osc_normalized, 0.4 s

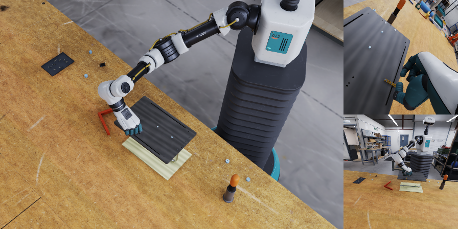R 429 -518 203, 2 2 -100, 48 87 3, 5, tips 18 32 106, 18 61 108, 6 44 74, -10 40 66, -21 39 60. Base. Camera 1358 -205 1703, -57 -9 -81, -23 97 5

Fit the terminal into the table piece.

[-0.018, 0.002, -0.055, 0.000, 0.000, 0.000, 0.89, 0.000, 0.000, 0.000, 0.000, 0.000, 0.000, 0.000, 0.000, 0.000, 0.000, 0.000, 0.000, 0.000, 0.000, 0.000, 0.000, 0.000, 0.000]
